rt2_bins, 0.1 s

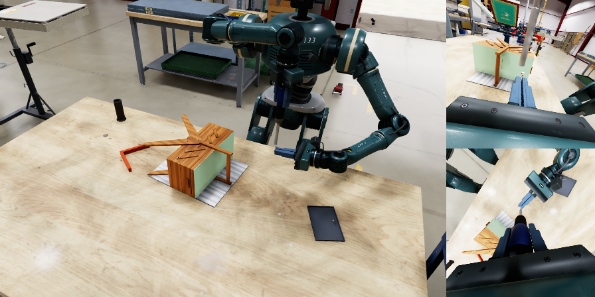R 429 61 371, -1 0 -100, 56 83 0, 35. L 422 74 162, 0 -99 -13, -100 0 0, 2. Base. Camera 1315 269 860, -72 -34 -61, -43 90 1

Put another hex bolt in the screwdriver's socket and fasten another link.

0 128 128 128 128 128 128 252 128 128 128 128 128 128 255 128 128 128
